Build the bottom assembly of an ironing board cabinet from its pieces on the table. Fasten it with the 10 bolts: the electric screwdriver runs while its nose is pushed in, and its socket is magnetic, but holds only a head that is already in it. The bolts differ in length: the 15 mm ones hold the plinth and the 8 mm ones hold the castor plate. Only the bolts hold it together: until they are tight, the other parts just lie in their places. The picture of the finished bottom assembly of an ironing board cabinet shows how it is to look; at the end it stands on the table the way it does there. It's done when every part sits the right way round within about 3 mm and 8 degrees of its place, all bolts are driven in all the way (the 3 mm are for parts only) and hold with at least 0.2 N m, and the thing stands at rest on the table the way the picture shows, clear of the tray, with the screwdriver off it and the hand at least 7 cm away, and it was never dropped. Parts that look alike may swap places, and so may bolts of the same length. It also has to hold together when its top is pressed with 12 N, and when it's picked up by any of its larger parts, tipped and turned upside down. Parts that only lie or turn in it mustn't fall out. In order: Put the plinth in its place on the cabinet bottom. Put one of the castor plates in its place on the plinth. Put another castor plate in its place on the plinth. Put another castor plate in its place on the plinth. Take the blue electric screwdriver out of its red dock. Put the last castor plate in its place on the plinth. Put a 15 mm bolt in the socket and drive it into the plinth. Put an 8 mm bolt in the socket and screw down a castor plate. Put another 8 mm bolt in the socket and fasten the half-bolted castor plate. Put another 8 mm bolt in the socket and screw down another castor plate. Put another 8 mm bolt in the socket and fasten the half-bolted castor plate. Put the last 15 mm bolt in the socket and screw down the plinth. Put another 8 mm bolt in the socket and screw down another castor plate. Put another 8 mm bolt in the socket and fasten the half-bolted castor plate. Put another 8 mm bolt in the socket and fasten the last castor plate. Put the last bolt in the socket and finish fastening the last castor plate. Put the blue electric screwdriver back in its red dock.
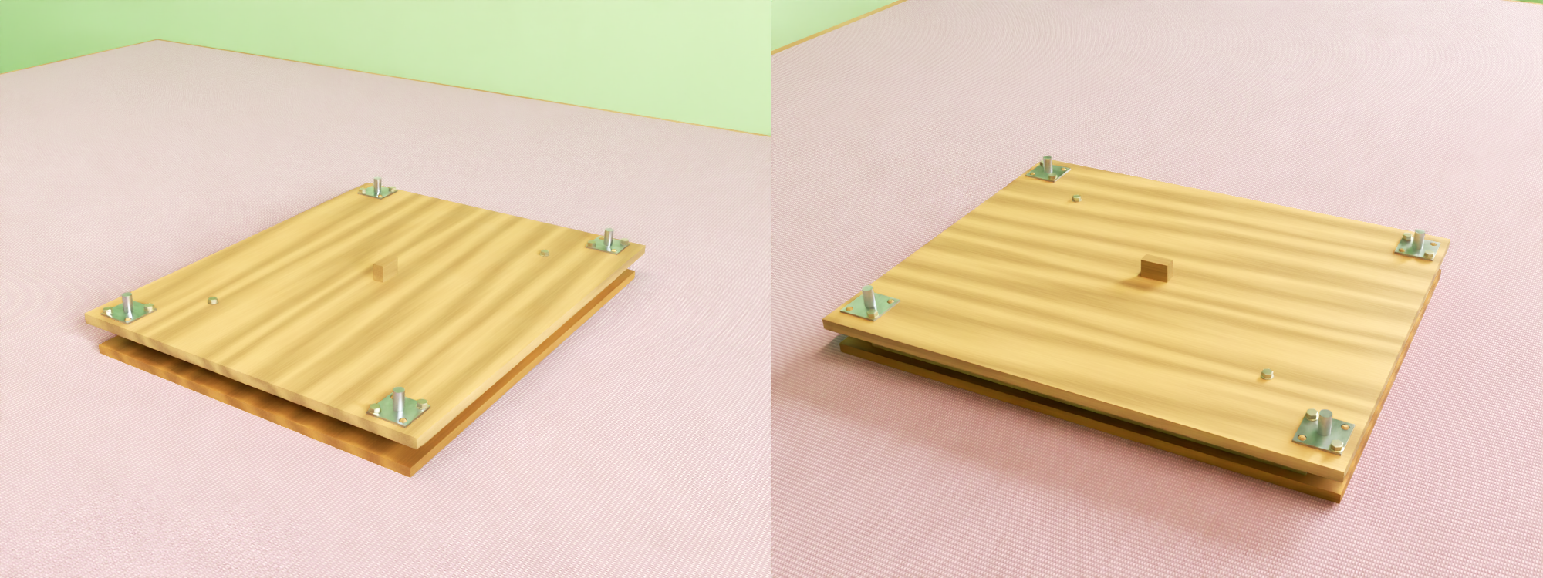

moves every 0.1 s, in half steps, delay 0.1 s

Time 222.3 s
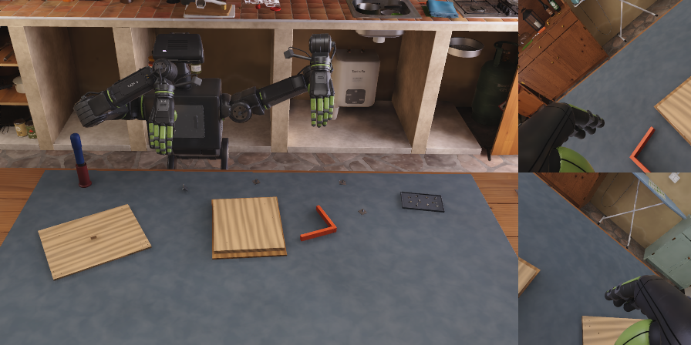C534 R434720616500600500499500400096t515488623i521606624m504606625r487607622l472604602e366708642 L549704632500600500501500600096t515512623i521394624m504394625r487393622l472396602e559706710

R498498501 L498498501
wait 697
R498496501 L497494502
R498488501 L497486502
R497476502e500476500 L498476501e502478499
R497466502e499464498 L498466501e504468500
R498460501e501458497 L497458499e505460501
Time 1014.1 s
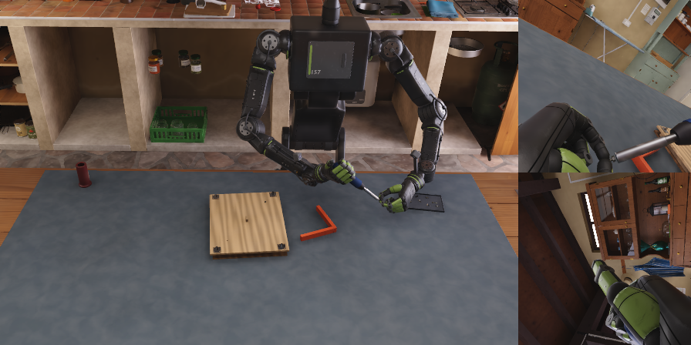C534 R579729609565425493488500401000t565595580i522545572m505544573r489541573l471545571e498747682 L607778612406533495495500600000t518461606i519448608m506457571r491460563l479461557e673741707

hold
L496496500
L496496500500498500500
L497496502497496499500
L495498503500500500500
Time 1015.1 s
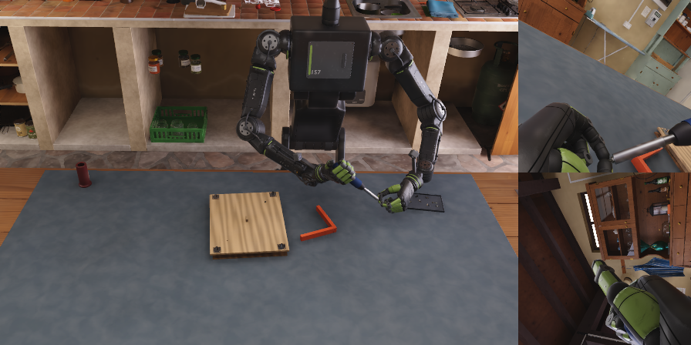C534 R579729609565425493488500401000t565595580i522545572m505544573r489541573l471545571e498747682 L606778611406533493494502600000t518461606i519448608m506457571r491460563l479461557e672742708

L497498499504504500500
L497500502492492498500
hold
L497498502503502501500
L498496501508508502500e516484476
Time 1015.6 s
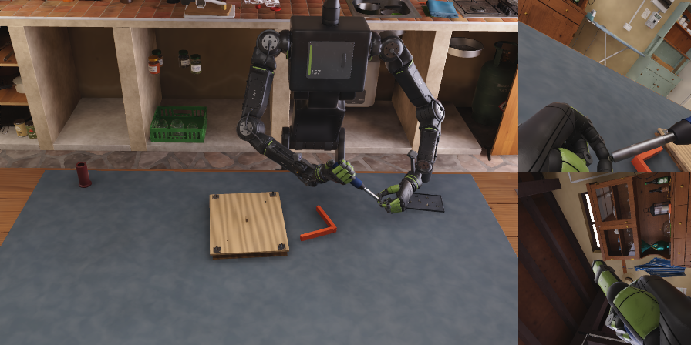C534 R579729609565424493488499401000t565595580i522545572m505544573r489541573l471545571e498747682 L606778611406532494494501600000t518461606i519447608m506457571r491460563l479461557e672742707

L500496500509508499500
L501496502509508499500
L499494503509508499500
L499494503500500500500
L500494504490490499500
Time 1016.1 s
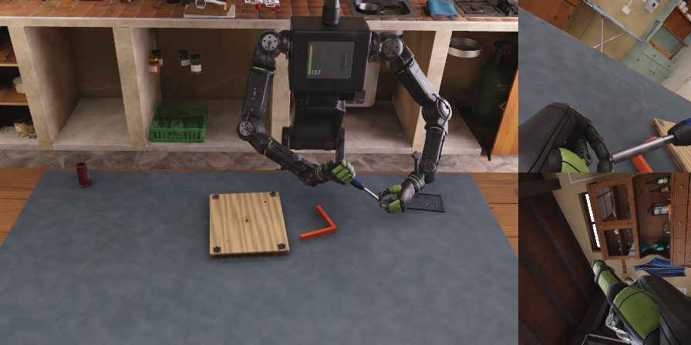C534 R579729609565424493488499401000t565595580i522545572m505544573r489541573l471545571e498747682 L606777611405533501500495600000t518461606i519448608m506457571r491460563l479461557e675739703

L499496505483486499500
L499496505483486499500
L499496503493494500500
L500496500507506500500
L500496500514512501500
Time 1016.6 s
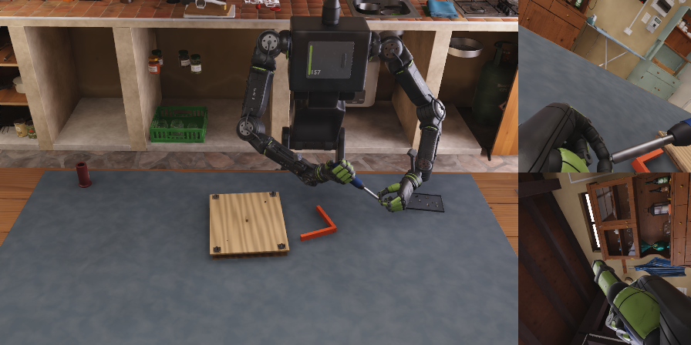C534 R579729609565424493488499401000t565595580i522545572m505544573r489541573l471545571e498747682 L606777612406533493493502600000t518461606i519448608m506457571r491460563l479461557e673741708

L501496502514512501500
L499494503504506500500
L498496504495496499500
L498498504493492500500
L498500504496496500500
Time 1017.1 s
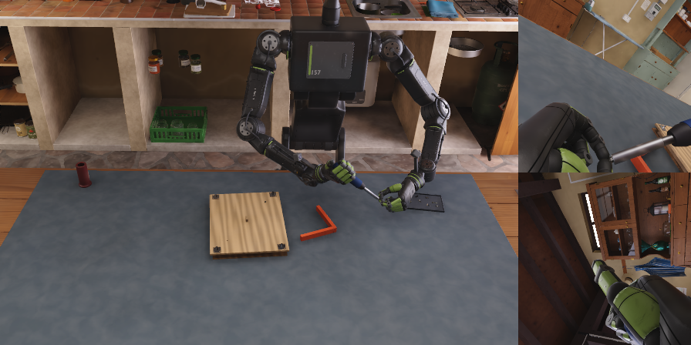C534 R579729609565424493488499401000t565595580i522545572m505544573r489541573l471545571e498747682 L607777612406533496496499600000t518461606i519447608m506457571r491460563l479461557e674740706

L500502500
L502506499
L503504501
L504504502
L504502502
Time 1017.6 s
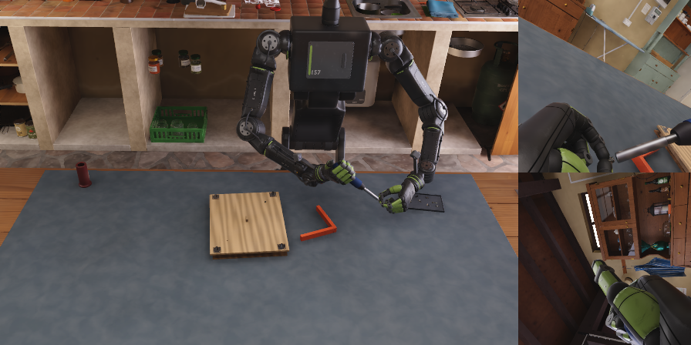C534 R579729609565424493488499401000t565595580i522545572m505544573r489541573l471545571e498747682 L608778612406533496495500600000t518461606i519448608m506457571r491460563l479461557e673741707

L501500502
L501500502
hold
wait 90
L497496502
L497494502495496499500
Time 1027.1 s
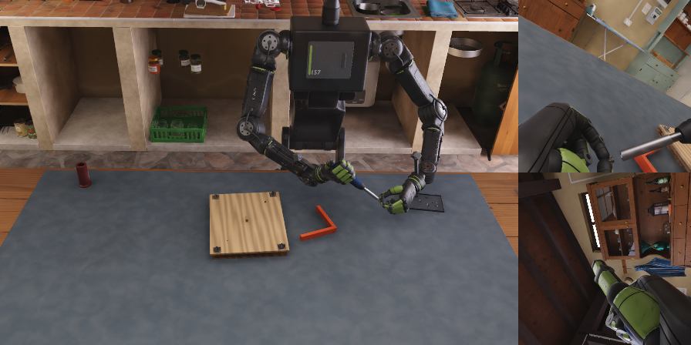C534 R579729609565424493488499401000t565595580i522545572m505544573r489541573l471545571e498747682 L608779612406533496495500600000t518461606i519448608m506457571r491460563l479461557e673742707

L495490503490490499500
L494490506488488500500
L496488505487490498500
L497492502490494499500
L496494500
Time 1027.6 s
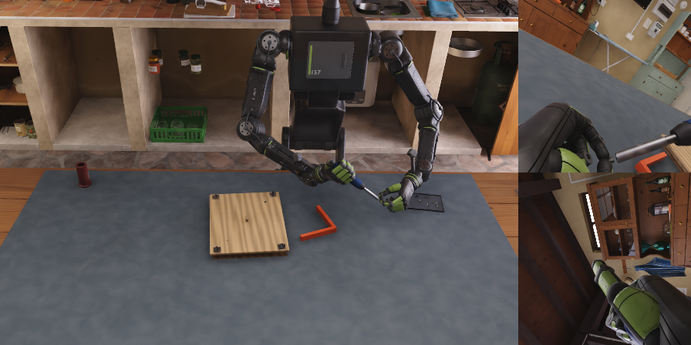C534 R579729609565424493488499401000t565595580i522545572m505544573r489541573l471545571e498747682 L607777612407533485487509599000t518461606i519448608m506457571r491460563l479461557e670745712

L496496500
hold
L495496503498496501500
L495498503496496500500
L494498501500502500500
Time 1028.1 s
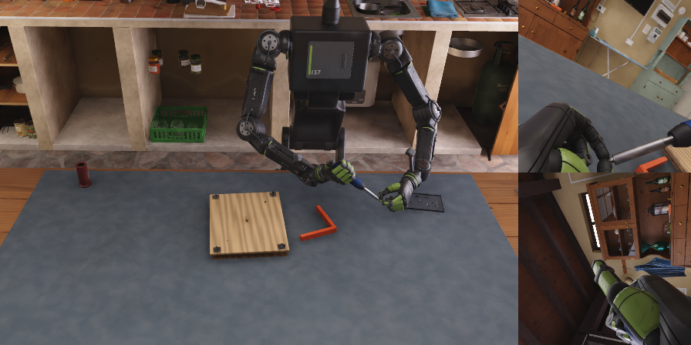C534 R579729609565424493488499401000t565595580i522545572m505544573r489541573l471545571e498747682 L607777611407532483485511598000t518461606i519448608m506457571r491460563l479461557e668746714

L497498499507506500500i500502499
L499498498502500499500
L497500502492492498500
L495498503497498499500
L495498503510510501500
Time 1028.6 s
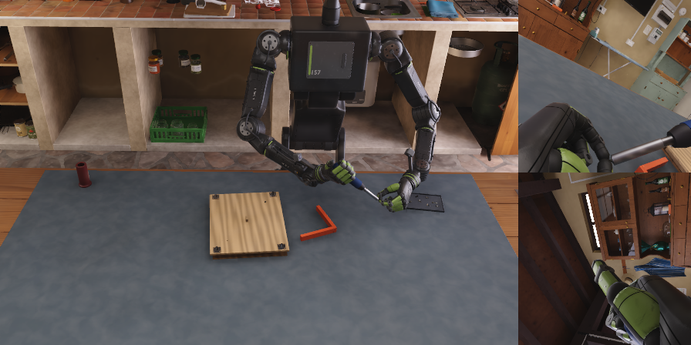C534 R579729609565424493488499401000t565595580i522545572m505544573r489541573l471545571e498747682 L606777611407532481484512598000t518461606i519448608m506457571r491460563l479461557e668746713

L497498499504504500500
R500496500 L498500501490492499500
L497500502493494500500e484512512
L495500503503502501500
L498498501509508499500
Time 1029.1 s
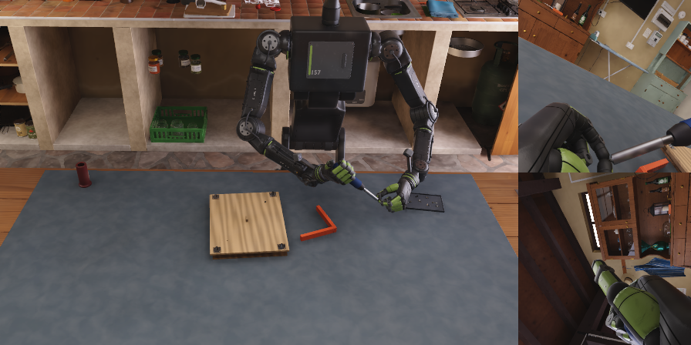C534 R579729609565425493488499401000t565595580i522545572m505544573r489541573l471545571e498747682 L606777611407532482485511598000t518461606i519448608m506457571r491460563l479461557e668746713

L498498501510510501500
L500496500509508499500
L499496503507506500500
R498494504501500497500 L499494503497498499500
L500494504488490500500
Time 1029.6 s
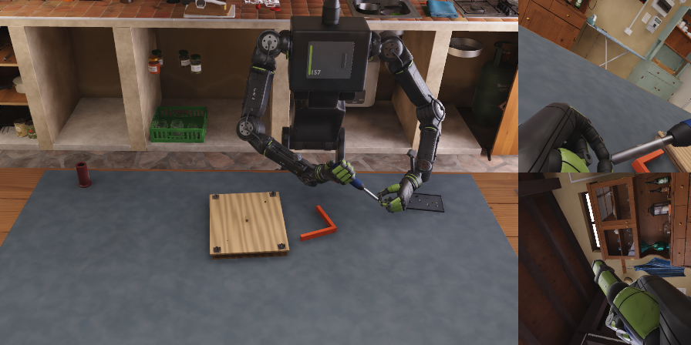C534 R579729609565425493488499401000t565595580i522545572m505544573r489541573l471545571e498747682 L606777611406532491492504600000t518461606i519448608m506457571r491460563l479461557e672743709

R499496503 L499496505483484499500
L499496505483486499500
L499496503496496500500
L498496501510508501500e526478477
L500496500514512501500
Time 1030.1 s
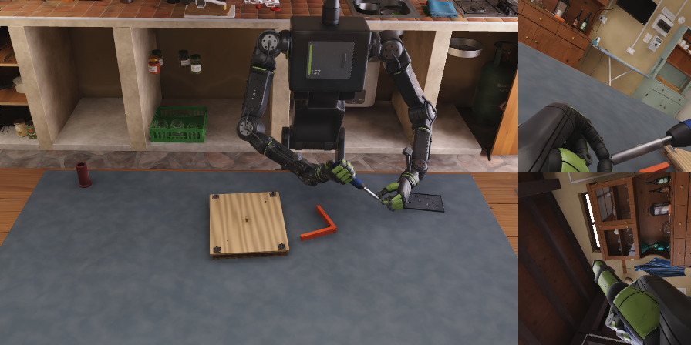C534 R579729609565424493488499401000t565595580i522545572m505544573r489541573l471545571e498747682 L606776612407531481484513598000t518461606i519448608m506457571r491460563l479461557e669745713

L501498502514512501500
L499498503504504500500
L499494503492494498500
L498496504
L498502501
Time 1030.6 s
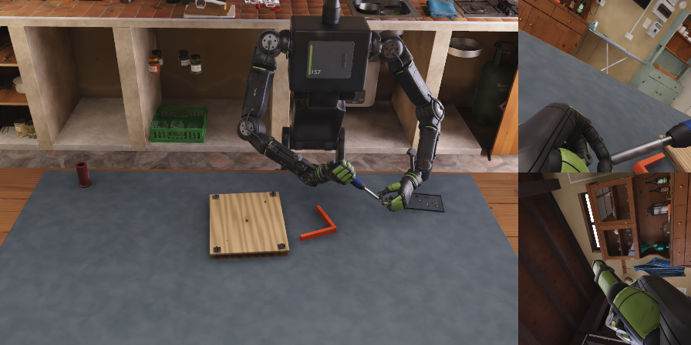C534 R579729609565424493488499401000t565595580i522545572m505544573r489541573l471545571e498747682 L607776612406532486488508599000t518461606i519448608m506457571r491460563l479461557e671743711

L500504500
L502504499
L503504501
L502502503
L502500503
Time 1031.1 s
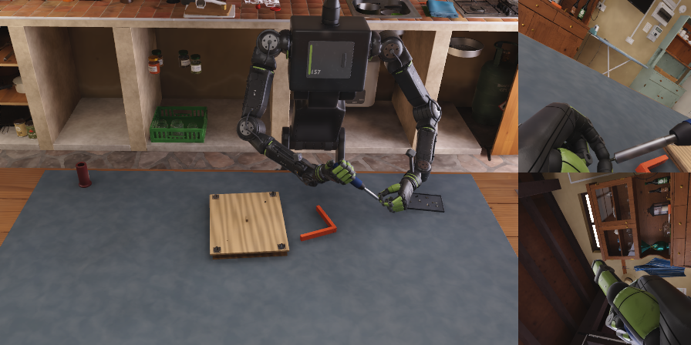C534 R579729609565424493488499401000t565595580i522545572m505544573r489541573l471545571e498747682 L607778611407532485487509599000t518460606i519448608m506457571r491460563l479461557e669745712

L501500502
hold
L498500501
hold
hold
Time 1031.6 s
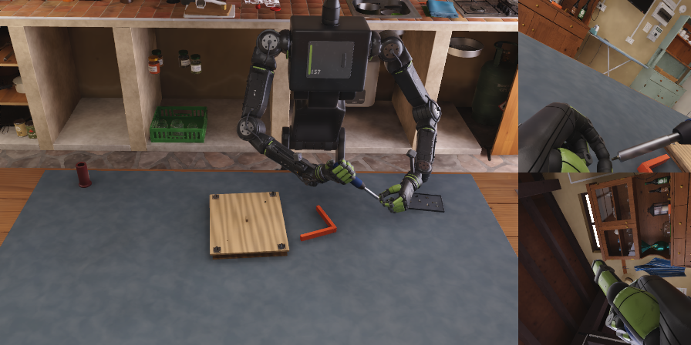C534 R579729609565424493488499401000t565595580i522545572m505544573r489541573l471545571e498747682 L608778611407532485487509599000t518460606i519448608m506457571r491460563l479461557e669745712

hold
hold
hold
hold
hold
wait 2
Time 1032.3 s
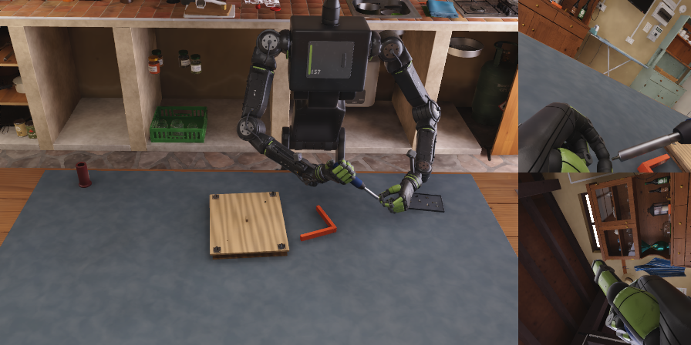C534 R579729609565424493488499401000t565595580i522545572m505544573r489541573l471545571e498747682 L608778611407532485487509599000t518460606i519448608m506457571r491460563l479461557e669745712

hold
hold
hold
hold
hold
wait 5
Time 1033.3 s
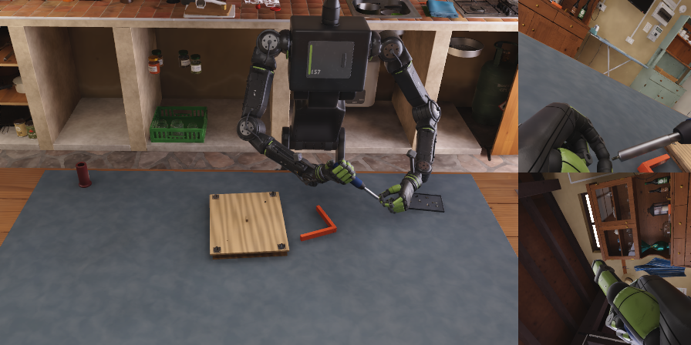C534 R579729609565424493488499401000t565595580i522545572m505544573r489541573l471545571e498747682 L608778611407532485487509599000t518460606i519448608m506457571r491460563l479461557e669745712

hold
hold
hold
hold
hold
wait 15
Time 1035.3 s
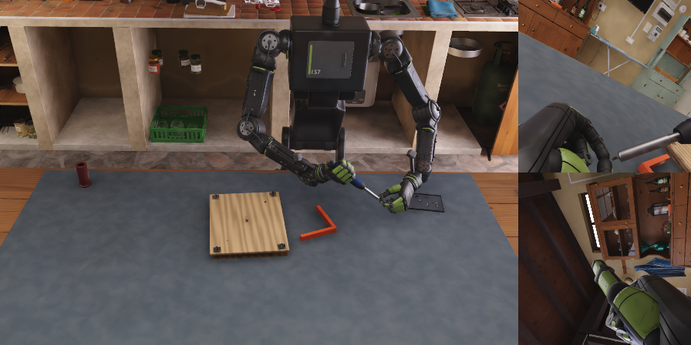C534 R579729609565424493488499401000t565595580i522545572m505544573r489541573l471545571e498747682 L608778611407532485487509599000t518460606i519448608m506457571r491460563l479461557e669745712

hold
hold
hold
hold
hold
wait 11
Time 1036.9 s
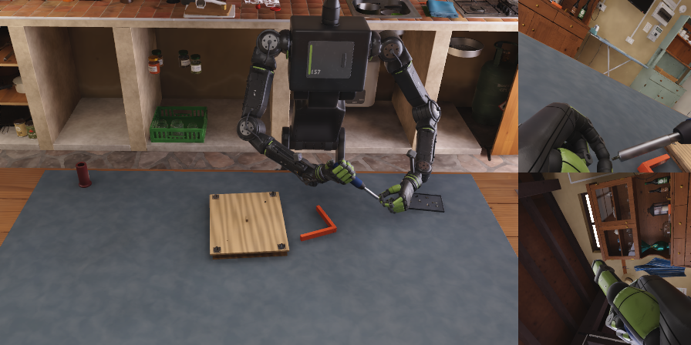C534 R579729609565424493488499401000t565595580i522545572m505544573r489541573l471545571e498747682 L608778611407532485487509599000t518460606i519448608m506457571r491460563l479461557e669745712

hold
hold
hold
hold
hold
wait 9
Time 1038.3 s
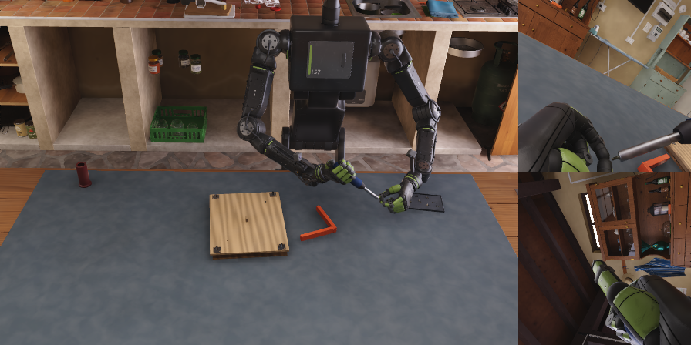C534 R579729609565424493488499401000t565595580i522545572m505544573r489541573l471545571e498747682 L608778611407532485487509599000t518460606i519448608m506457571r491460563l479461557e669745712

hold
hold
hold
hold
hold
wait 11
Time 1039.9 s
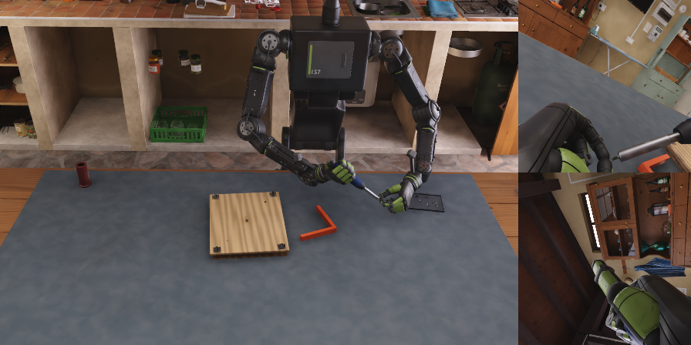C534 R579729609565424493488499401000t565595580i522545572m505544573r489541573l471545571e498747682 L608778611407532485487509599000t518460606i519448608m506457571r491460563l479461557e669745712

hold
hold
hold
hold
hold
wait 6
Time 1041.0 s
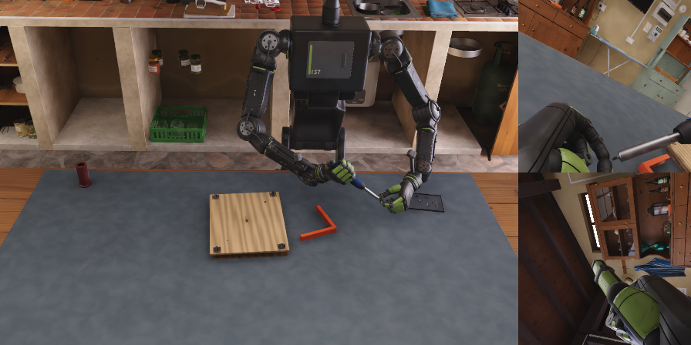C534 R579729609565424493488499401000t565595580i522545572m505544573r489541573l471545571e498747682 L608778611407532485487509599000t518460606i519448608m506457571r491460563l479461557e669745712

hold
hold
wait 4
R497496502
R494494501
R490490504
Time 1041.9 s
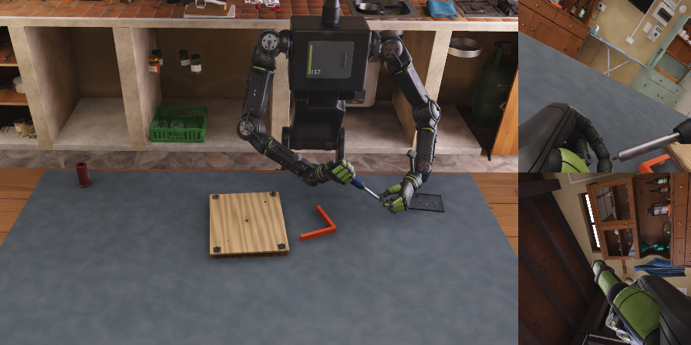C534 R579729609565424493488499401000t565595580i522545572m505544573r489541573l471545571e498747682 L608778611407532485487509599000t518460606i519448608m506457571r491460563l479461557e669745712

R481486507502502503500
R471482511502506508500
R460480515503510512500e448498522
R453480522505512516500
R445482529505516520500
